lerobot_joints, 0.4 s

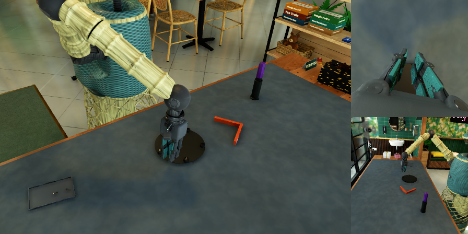R joints 137 20 28 96 -49 -58 -70, 797 -194 82, 4 -12 -99, -95 -33 0, 20. Torso joints 429. Camera 1401 -633 830, -63 48 -61, 58 81 3
{"j1.pos": 136.8, "j2.pos": 19.7, "j3.pos": 27.8, "j4.pos": 95.9, "j5.pos": -48.9, "j6.pos": -58.3, "j7.pos": -69.7, "grip.pos": 18, "t1.pos": 428.6}

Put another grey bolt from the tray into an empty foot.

{"j1.pos": 140.7, "j2.pos": 14.9, "j3.pos": 18.7, "j4.pos": 96.7, "j5.pos": -45.0, "j6.pos": -62.1, "j7.pos": -47.1, "grip.pos": 16, "t1.pos": 429.1}
